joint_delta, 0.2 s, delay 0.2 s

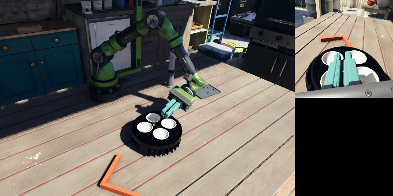R joints -35 48 -1 97 -102 112 -85, 419 44 121, 21 -96 -21, -93 -26 27, 8. Camera 861 -393 590, -66 51 -55, 59 80 4

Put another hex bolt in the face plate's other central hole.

R512498503549478453518492
